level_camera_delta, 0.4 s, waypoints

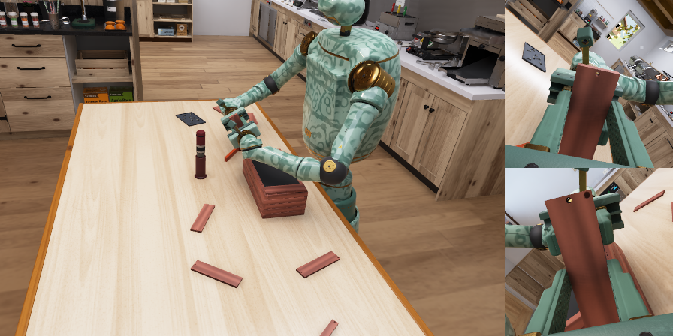R 0 651 1408, 26 1 -97, -84 50 -22, 37. L -11 620 1381, -27 1 96, 83 -50 23, 37. Base. Camera 1575, 4 51 86, 100 -7 0

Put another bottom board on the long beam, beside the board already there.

R500500500500500500515 L500500500500500500498 B500500500
